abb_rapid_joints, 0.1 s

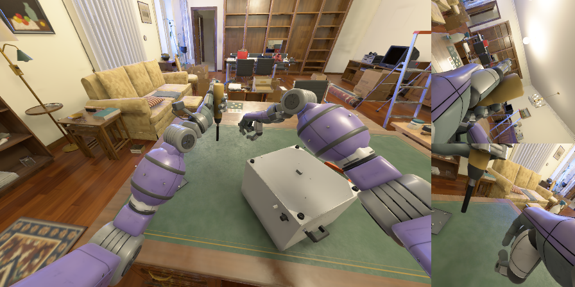R joints 92 22 -46 71 70 -68 -7, 652 -42 248, -1 21 -98, 73 67 14, 2, tips 17 35 106, 18 59 108, 6 44 74, -10 40 66. L joints 58 12 -19 102 36 -26 96, 638 17 417, 34 -88 32, -94 -33 7, 0, tips 65 -96 79, 21 -32 81, 5 -27 64, -12 -28 57. Torso joints 432. Base. Head 8 37. Camera 172 10 569, 79 11 -60, 14 -99 0
T_ROB_R: MoveAbsJ [91.7,22.1,-46.4,70.6,70.3,-67.8,-7.0], vmax, fine, tool0;
T_ROB_R: g_MoveTo 1.7;
T_ROB_R: Set_thumb [17.4,34.8,106.3];
T_ROB_R: Set_index [18.3,59.3,107.7];
T_ROB_R: Set_middle [6.4,43.6,74.1];
T_ROB_R: Set_ring [-9.8,39.9,65.7];
T_ROB_L: MoveAbsJ [58.1,11.9,-18.6,102.2,36.4,-25.7,95.9], vmax, fine, tool0;
T_ROB_L: g_MoveTo 0.0;
T_ROB_L: Set_thumb [65.5,-95.7,78.7];
T_ROB_L: Set_index [20.7,-31.7,80.7];
T_ROB_L: Set_middle [4.6,-26.8,63.8];
T_ROB_L: Set_ring [-11.5,-27.8,56.9];
Set_torso [432.2];
Set_base [0.0,0.0,0.0];
Set_head [7.9,36.9];

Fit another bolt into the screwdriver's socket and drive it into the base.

T_ROB_R: MoveAbsJ [91.6,22.3,-46.3,70.8,70.4,-67.8,-7.1], vmax, fine, tool0;
T_ROB_R: Set_thumb [17.1,35.1,106.8];
T_ROB_R: Set_index [17.7,59.4,108.1];
T_ROB_R: Set_middle [6.2,44.0,74.3];
T_ROB_R: Set_ring [-9.8,40.3,65.7];
T_ROB_L: MoveAbsJ [58.2,11.7,-18.7,102.3,36.1,-26.2,95.9], vmax, fine, tool0;
T_ROB_L: Set_thumb [64.2,-95.4,80.1];
T_ROB_L: Set_index [21.6,-32.4,73.7];
T_ROB_L: Set_middle [4.8,-29.1,61.2];
T_ROB_L: Set_ring [-11.5,-29.2,53.8];
Set_base [2.5,34.5,0.0];
